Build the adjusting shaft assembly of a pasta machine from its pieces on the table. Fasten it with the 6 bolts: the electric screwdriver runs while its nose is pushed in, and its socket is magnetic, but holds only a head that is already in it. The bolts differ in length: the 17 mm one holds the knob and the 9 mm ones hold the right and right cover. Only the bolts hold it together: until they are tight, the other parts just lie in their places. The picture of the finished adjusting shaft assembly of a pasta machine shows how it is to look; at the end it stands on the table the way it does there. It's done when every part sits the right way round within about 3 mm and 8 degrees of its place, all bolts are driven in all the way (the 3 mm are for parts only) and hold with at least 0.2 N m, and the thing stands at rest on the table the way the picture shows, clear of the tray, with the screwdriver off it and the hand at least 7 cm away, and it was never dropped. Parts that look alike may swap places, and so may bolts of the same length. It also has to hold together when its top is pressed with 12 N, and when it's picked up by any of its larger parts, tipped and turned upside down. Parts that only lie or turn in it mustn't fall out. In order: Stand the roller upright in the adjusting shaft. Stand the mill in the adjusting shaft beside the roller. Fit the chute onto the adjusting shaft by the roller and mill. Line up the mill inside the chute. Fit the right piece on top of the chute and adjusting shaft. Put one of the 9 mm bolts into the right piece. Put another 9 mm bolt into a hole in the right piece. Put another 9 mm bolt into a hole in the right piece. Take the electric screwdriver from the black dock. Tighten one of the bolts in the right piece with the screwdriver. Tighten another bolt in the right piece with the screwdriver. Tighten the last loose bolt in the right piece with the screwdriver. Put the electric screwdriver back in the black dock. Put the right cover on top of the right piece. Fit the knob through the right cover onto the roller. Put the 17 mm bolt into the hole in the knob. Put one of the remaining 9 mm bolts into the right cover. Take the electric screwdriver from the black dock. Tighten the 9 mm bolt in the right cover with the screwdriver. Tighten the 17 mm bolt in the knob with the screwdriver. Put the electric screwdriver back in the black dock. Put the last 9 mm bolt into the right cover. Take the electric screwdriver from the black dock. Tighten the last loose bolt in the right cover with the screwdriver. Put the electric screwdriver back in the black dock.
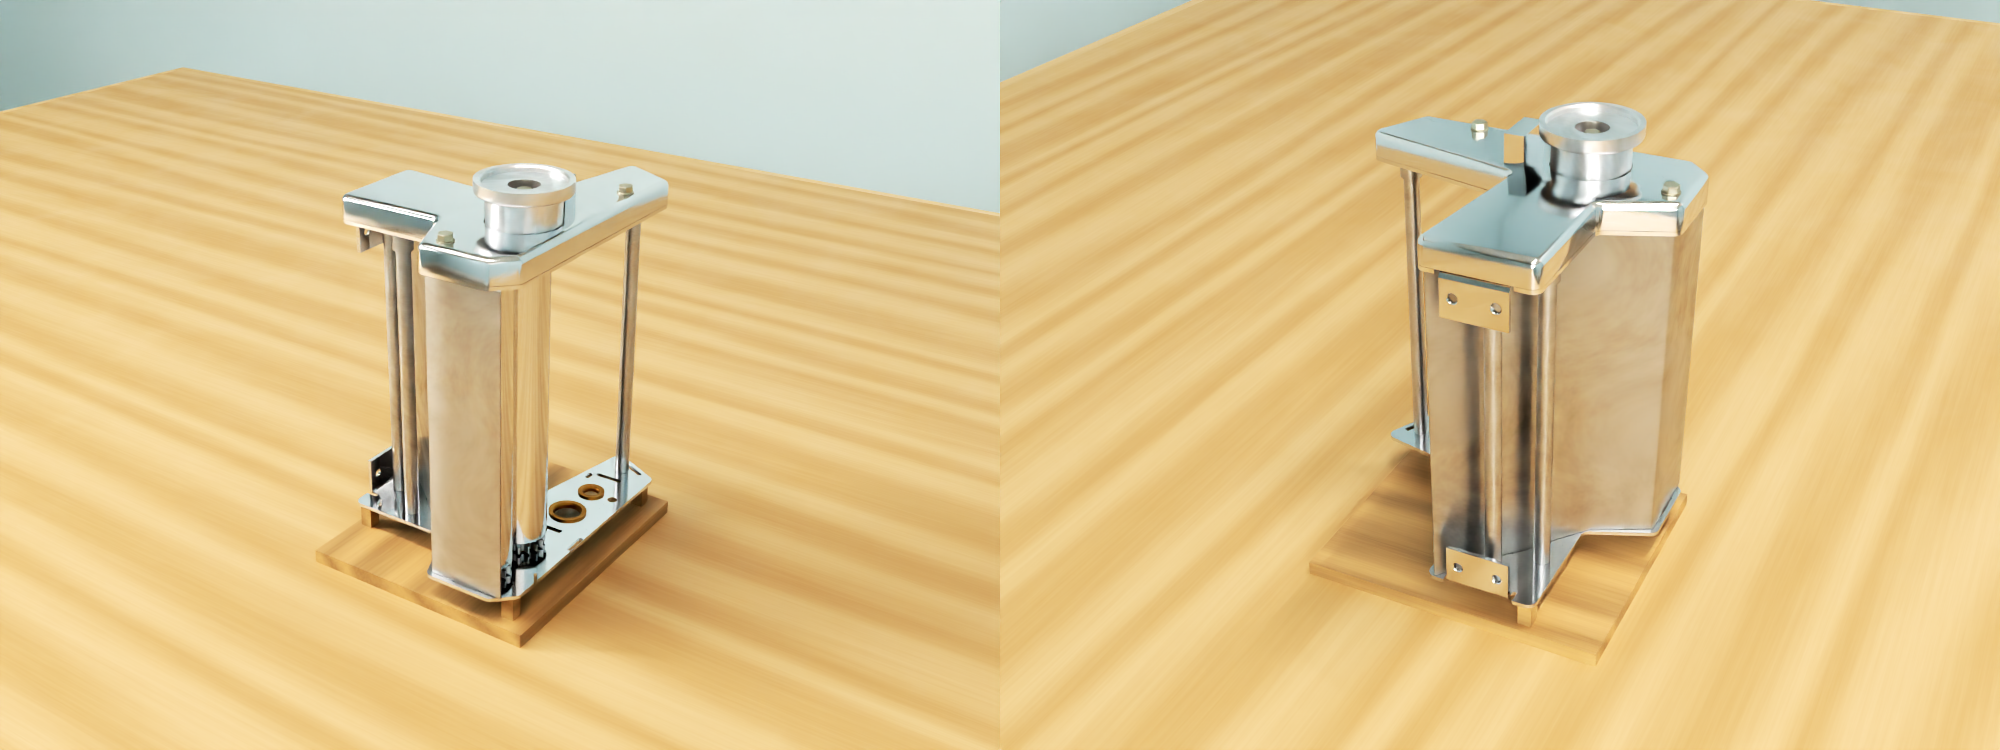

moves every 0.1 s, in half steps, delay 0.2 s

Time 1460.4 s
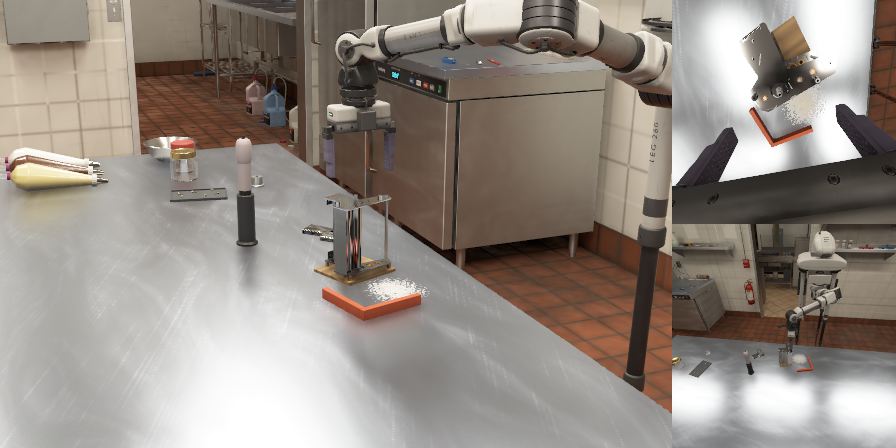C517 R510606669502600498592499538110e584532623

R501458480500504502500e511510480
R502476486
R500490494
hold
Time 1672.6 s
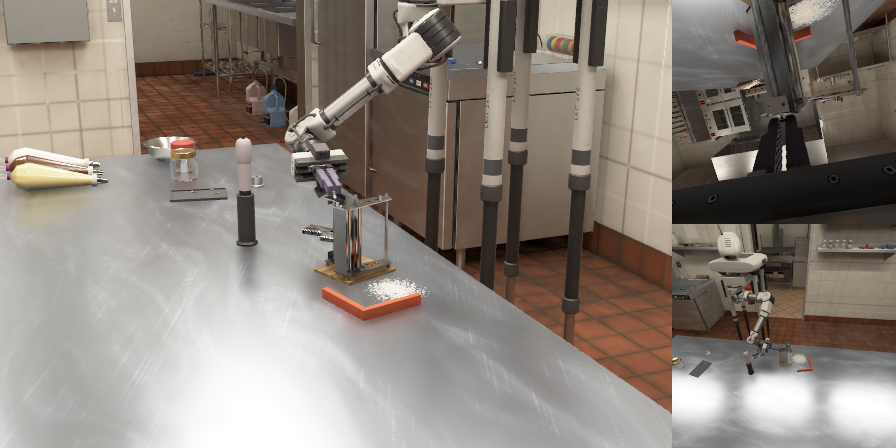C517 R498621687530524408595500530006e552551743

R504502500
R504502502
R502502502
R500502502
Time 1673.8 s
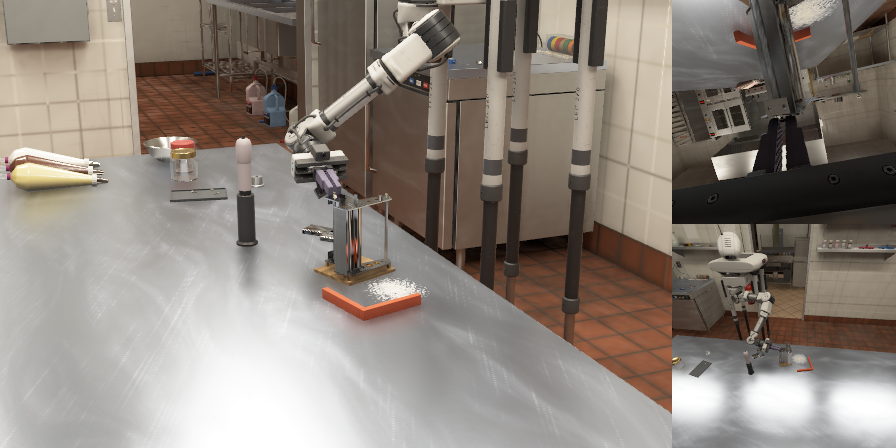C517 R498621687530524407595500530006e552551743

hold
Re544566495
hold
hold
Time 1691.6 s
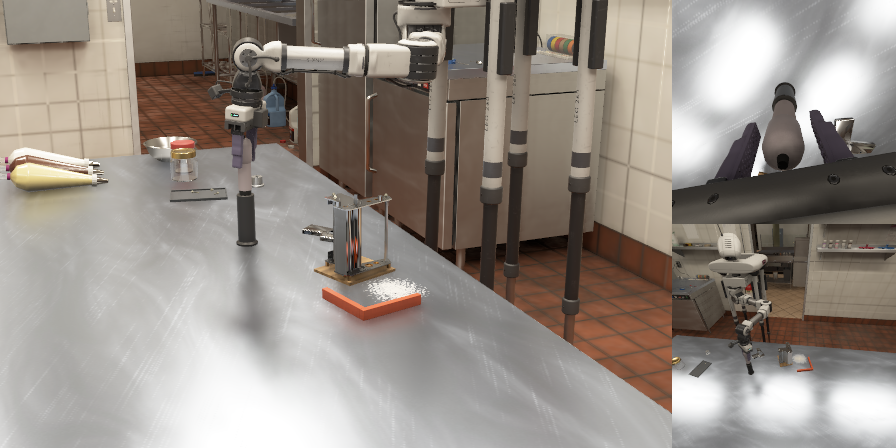C517 R449617728492600504533499595056e542564743

R500500500500500500460
R498500500500500500460
R500500500500500500460
R500500500500500500460
R500500500500500500464
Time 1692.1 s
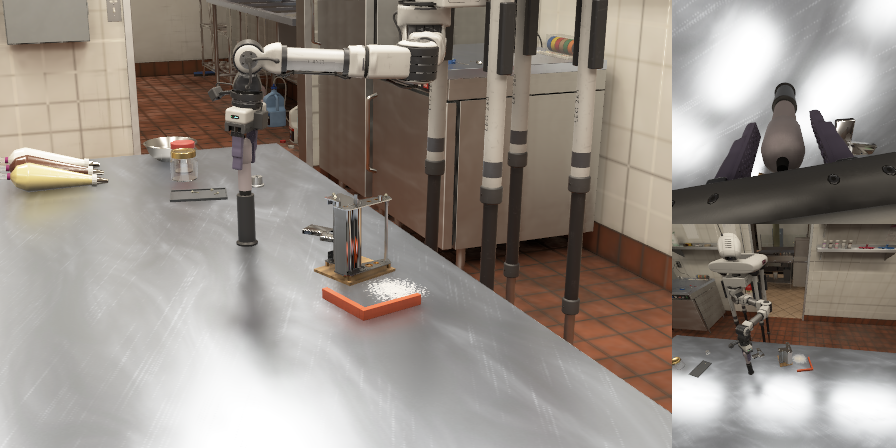C517 R449618728492600504533499595051e542565743

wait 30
R500500500
hold
hold
R500486500
R500468500
R500450500
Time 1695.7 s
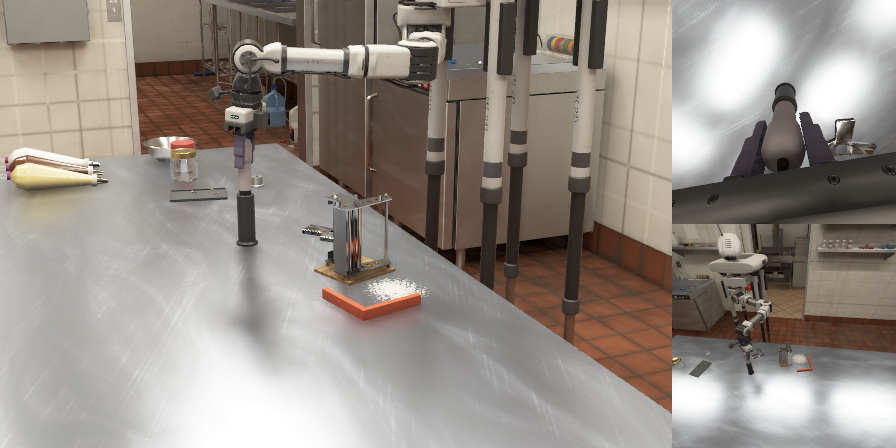C517 R449618728492600503533499595035e542565743

R500442500
R500442500
R500440500
R500432498498506500500
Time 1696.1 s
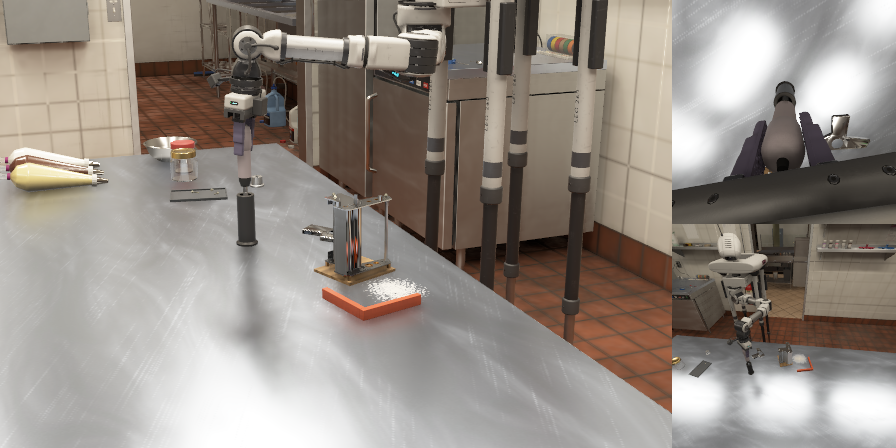C517 R449609728492600504533499595035e542560743

R502422496498516500500
R504422496496534500500
R504430496494554500500
R504440496492566500500e492480506
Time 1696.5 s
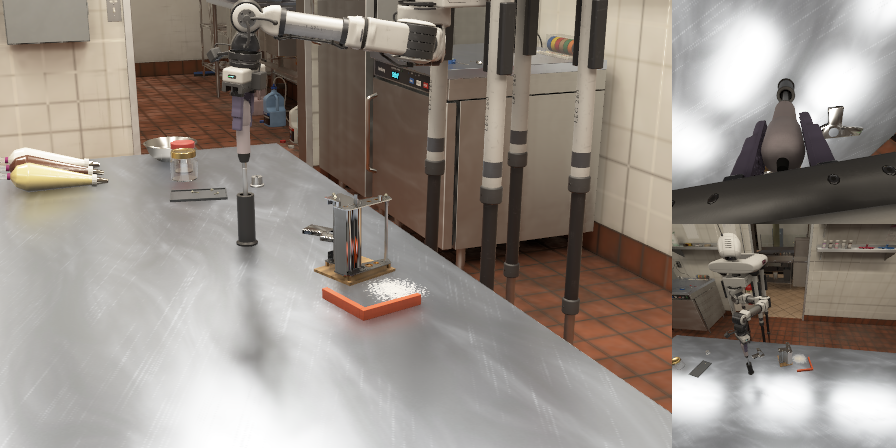C517 R449595728492600503538500593035e541553744

R506446494492568500500
R510450492494568500500
R514452492494570500500e506458508
R516458487492570500500
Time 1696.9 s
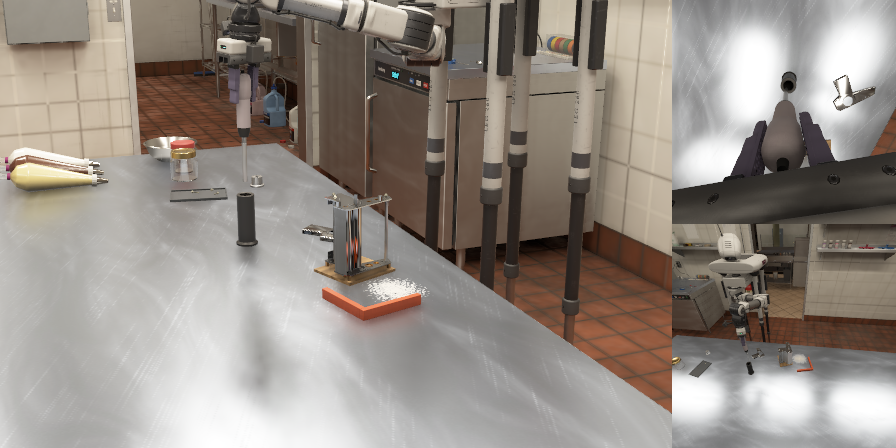C517 R450582727493600502574504567035e539547746

R519462481492568500500
R521472479494568498500
R525476477494568498500
R527480475494568498500
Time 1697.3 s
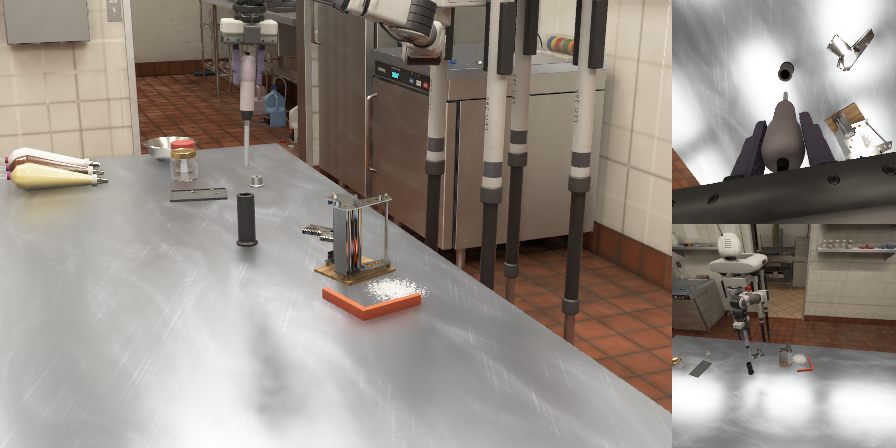C517 R453573724493600500598506521035e540541747

R529484475494568498500
R529488475494570498500
R527490477494570498500e520482503
R527492479494568496500
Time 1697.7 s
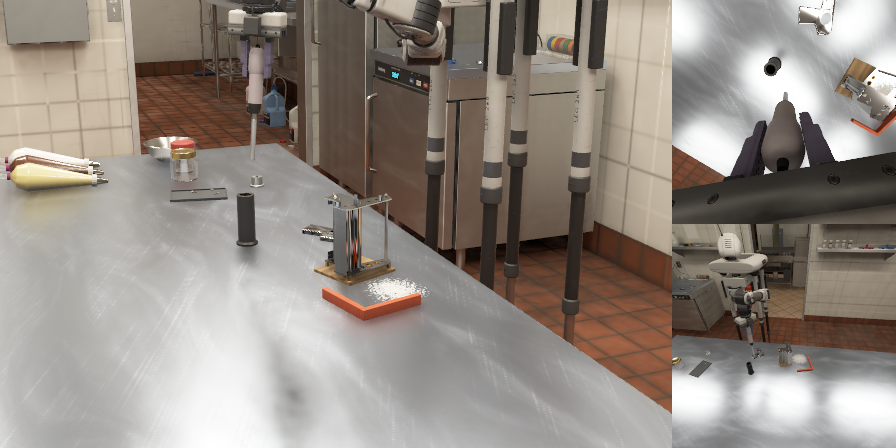C517 R459569719495600499595505470035e543540747

R529492477494568496500
R527496477496570496500
R527500475496570496500
R529500477496568496500
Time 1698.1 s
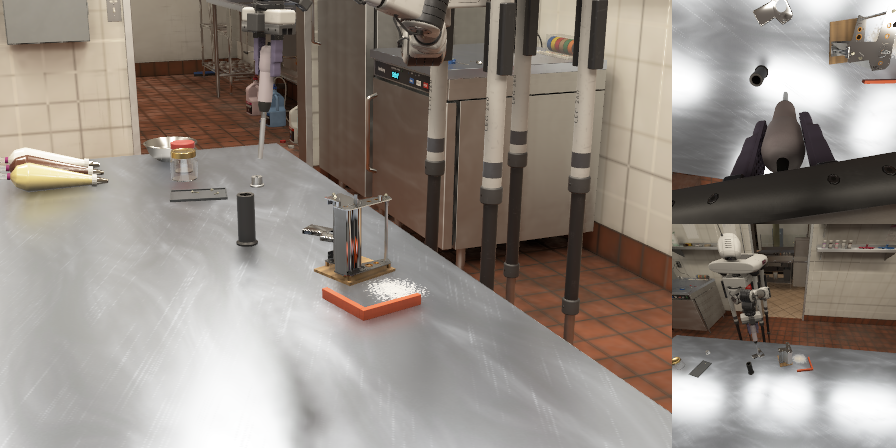C517 R465567714496600497568500427035e547538747

R529498477496568496500
R529498475496570496500
R527498475496570496500
R525498475496568496500e514496502
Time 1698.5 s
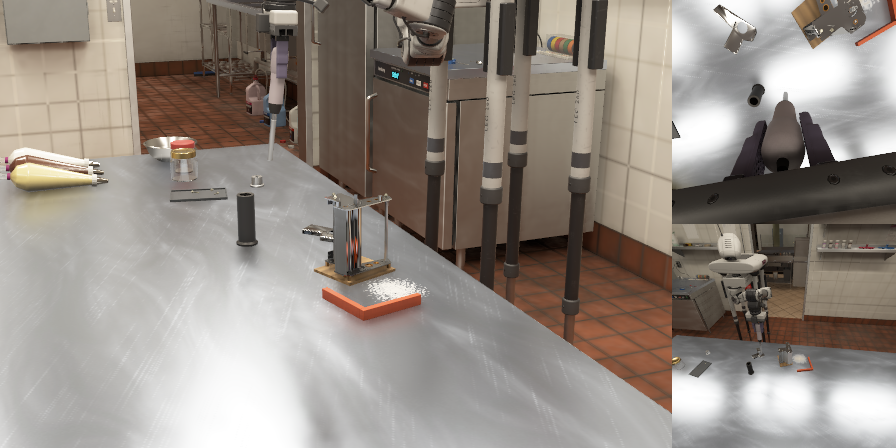C517 R471567709497600496523496403035e551539746

R527498475496568496500e518482505
R529496475496570494500
R529496473496570494500
R529498473498568494500
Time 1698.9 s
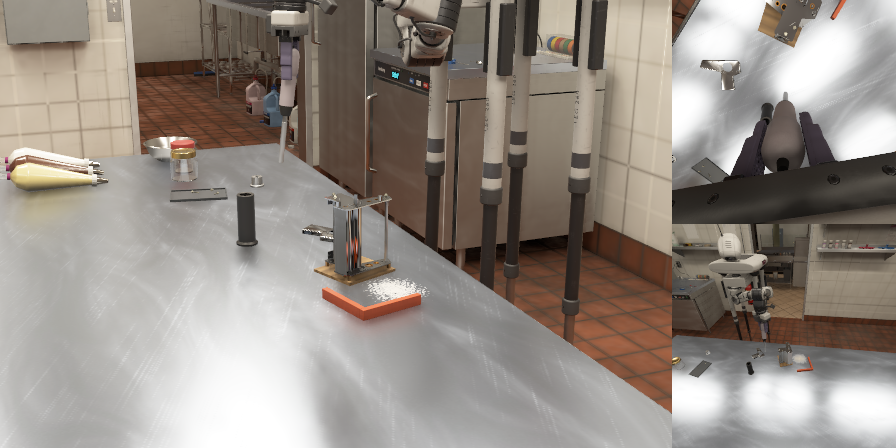C517 R477568703497600494472494404035e554538747

R533500471498568494500
R533500471498570496500
R533500473498570496500
R535500471496568494500
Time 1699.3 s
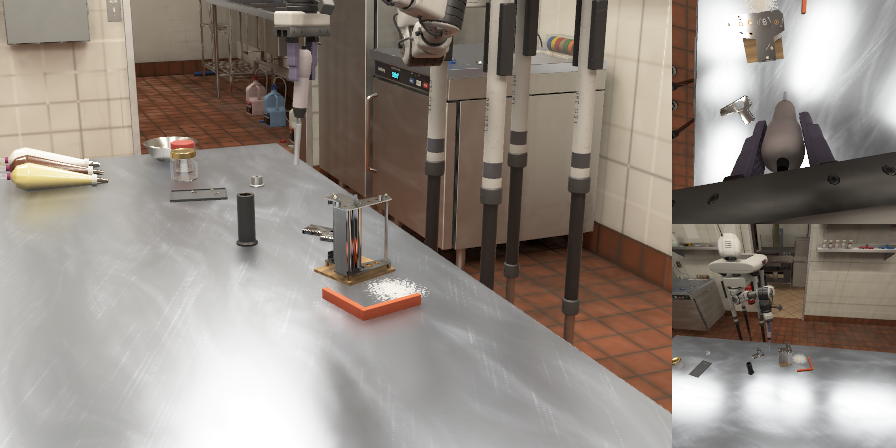C517 R483568697499600493428494431035e557538747

R539502467496568494500
R539510465498566494500
R537516467498562494500
R529520475498550494500
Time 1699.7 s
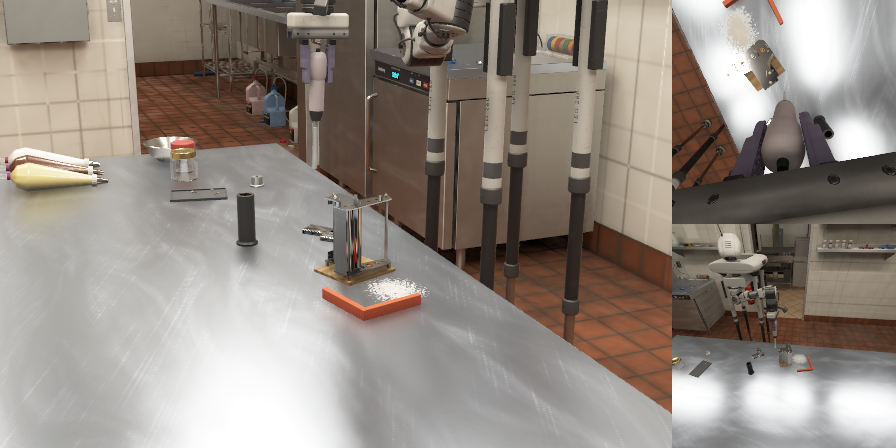C517 R491568691498600492403496476035e561539747

R518520485498534496500
R508516494500518498500
R504506498500508500500
hold
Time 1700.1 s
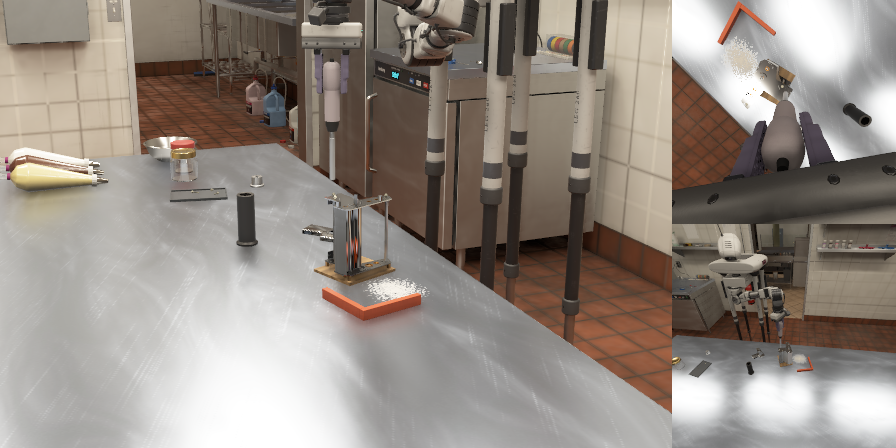C517 R497573685499600491401500513035e564542746

hold
hold
hold
hold
hold
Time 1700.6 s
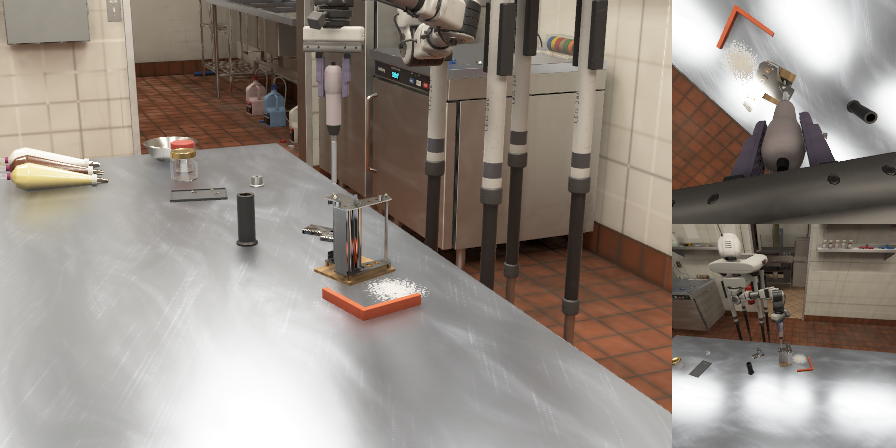C517 R498574685499600491401500516035e564543746

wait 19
R500498502
R500506508502500500500
R498516514506500498500
R498522514
R498522512504500500500e508502500
R500514506
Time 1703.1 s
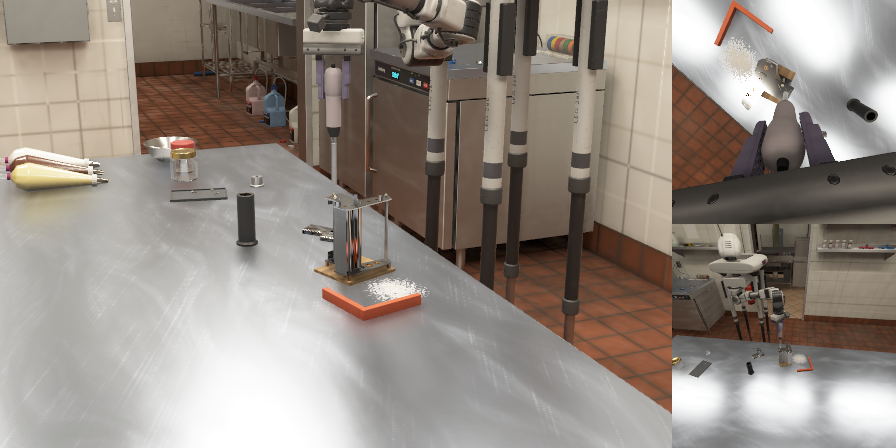C517 R498575686499600493401500516035e564543746

R500504502
hold
hold
hold
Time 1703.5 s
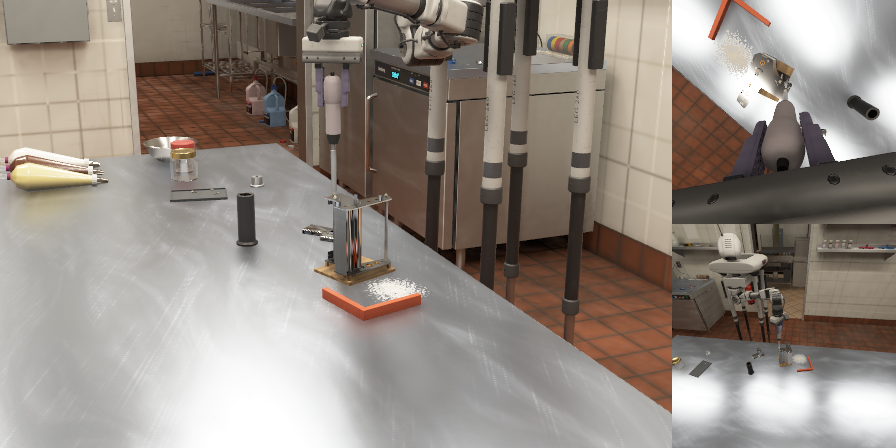C517 R497579688499600495401500516035e566544746

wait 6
R500500502
R500502502
R500502500
R500504500
hold
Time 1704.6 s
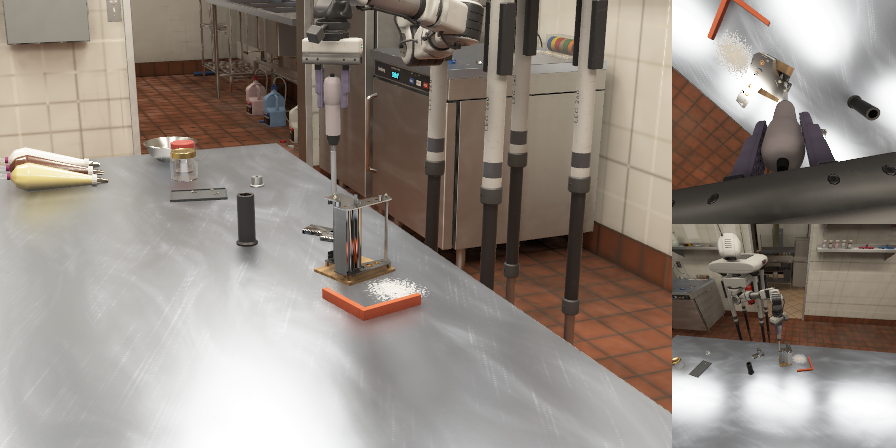C517 R497579688499600495401500516035e566544746

R500498500
hold
hold
hold
